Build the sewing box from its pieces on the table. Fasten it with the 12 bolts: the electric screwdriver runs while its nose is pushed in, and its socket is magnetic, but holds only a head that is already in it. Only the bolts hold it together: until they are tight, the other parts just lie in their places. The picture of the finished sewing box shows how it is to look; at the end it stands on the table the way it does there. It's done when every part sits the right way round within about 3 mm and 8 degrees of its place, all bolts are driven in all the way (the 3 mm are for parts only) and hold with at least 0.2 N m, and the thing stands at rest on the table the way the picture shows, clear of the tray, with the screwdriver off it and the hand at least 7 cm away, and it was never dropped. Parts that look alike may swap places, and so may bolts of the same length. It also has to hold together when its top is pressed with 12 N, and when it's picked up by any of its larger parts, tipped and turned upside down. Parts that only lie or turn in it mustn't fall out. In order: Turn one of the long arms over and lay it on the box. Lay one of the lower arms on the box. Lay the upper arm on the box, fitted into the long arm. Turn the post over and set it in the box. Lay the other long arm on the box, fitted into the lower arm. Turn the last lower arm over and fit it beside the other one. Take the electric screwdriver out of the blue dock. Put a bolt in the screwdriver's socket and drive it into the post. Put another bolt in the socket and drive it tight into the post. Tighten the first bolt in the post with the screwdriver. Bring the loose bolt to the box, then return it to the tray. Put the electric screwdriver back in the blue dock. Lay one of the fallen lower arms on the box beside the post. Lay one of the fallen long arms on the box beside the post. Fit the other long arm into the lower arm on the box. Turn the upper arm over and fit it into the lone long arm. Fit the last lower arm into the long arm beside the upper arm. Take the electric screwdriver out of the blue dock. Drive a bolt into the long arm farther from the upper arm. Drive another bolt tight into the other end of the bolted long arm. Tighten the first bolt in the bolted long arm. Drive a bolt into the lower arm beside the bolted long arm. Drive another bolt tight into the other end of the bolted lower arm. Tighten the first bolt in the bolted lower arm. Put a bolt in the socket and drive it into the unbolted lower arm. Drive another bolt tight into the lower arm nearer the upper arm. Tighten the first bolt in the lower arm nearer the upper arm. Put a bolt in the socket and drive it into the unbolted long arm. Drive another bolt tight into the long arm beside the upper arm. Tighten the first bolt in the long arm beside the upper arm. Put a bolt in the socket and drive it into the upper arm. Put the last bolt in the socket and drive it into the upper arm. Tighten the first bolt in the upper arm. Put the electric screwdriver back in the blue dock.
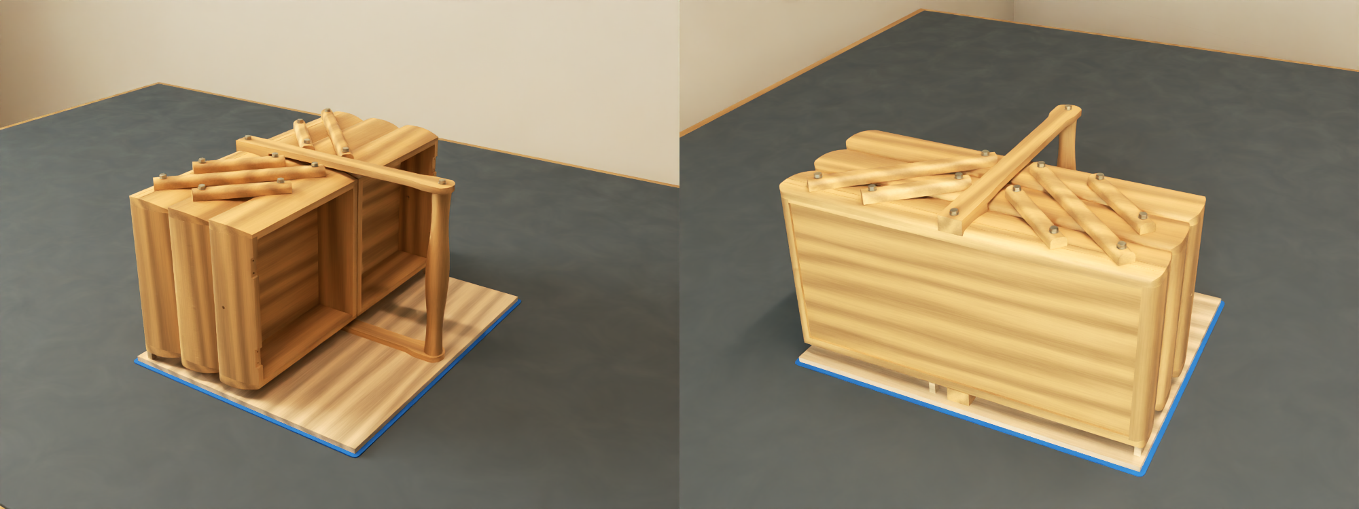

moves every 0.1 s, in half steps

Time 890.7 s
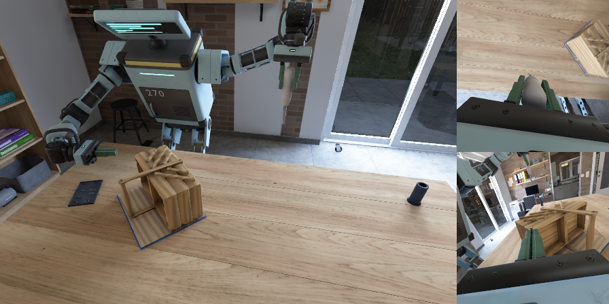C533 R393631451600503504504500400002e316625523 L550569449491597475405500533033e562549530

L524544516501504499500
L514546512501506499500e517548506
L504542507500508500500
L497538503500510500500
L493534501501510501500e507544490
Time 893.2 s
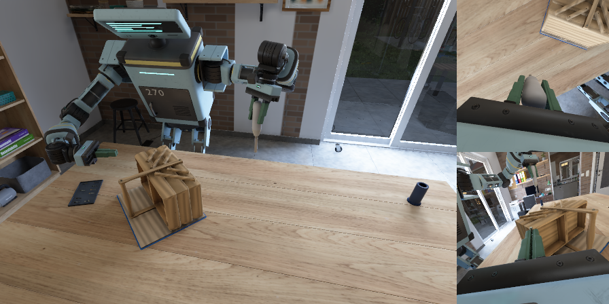C533 R393630451600503504504500400002e316625523 L524593442480597484438500579033e561578512

L490492498499504501500e500488500
Re497512503 L492502500
Le501490501
hold
hold
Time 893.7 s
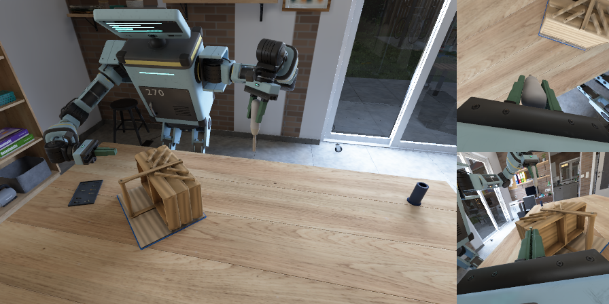C533 R393630451600503504504499400002e316624523 L523593441479597485439500579033e561577511

L500502500500502500500
hold
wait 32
L499498501
L489498497
L476496490
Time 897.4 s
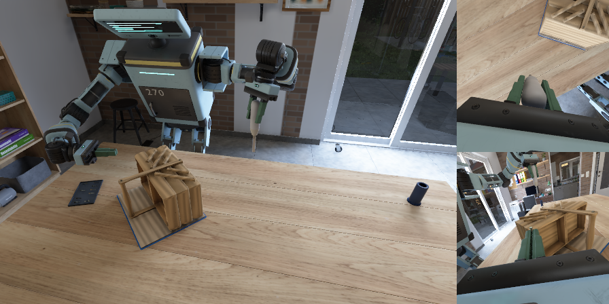C533 R393631451600503504504500400002e317624523 L522593441479597485440500580033e561577511

L455494479
L434492472
L417490466e459496437
L410488464
L407488473
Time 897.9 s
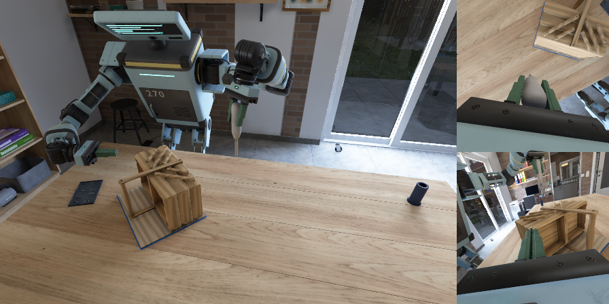C533 R393631452600503504504500400002e316626523 L503591433480597485440499580033e552577496

L406488483
L405494497
L405496508
L403496518
L403496521500500500500
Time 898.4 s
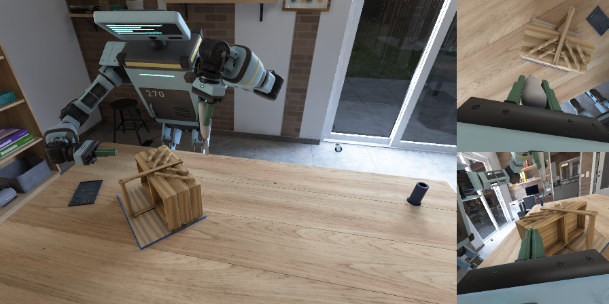C533 R393631451600503504504500400002e316626523 L475590432480597484440500580033e536576481

L403494521e453480468
L405494519e452470474
L405494522
L403498524
L405502522e433490468
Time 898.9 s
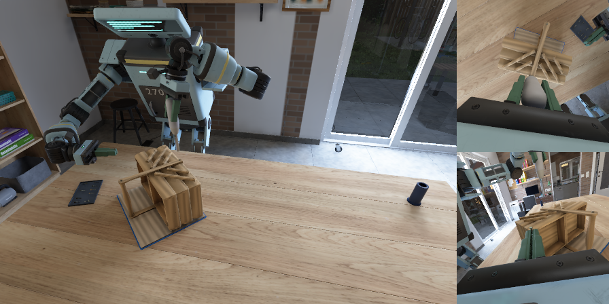C533 R393631451600503504504500400002e317624523 L451589437480597485440500580033e524572474

L403492521
L403492524
L403490524
L405498522
L405498522e420482489
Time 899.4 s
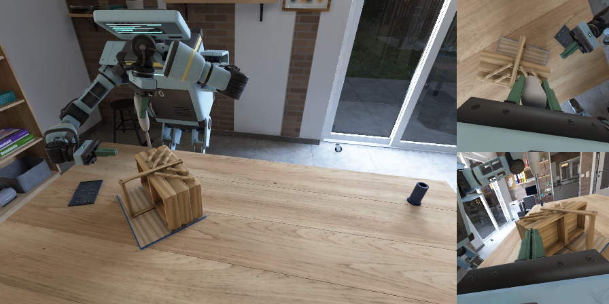C533 R393631451600503504504500400002e316625523 L424588442480597485440500580033e503569467

L403496521
L402496522
L403498524
L409496521
L423498518
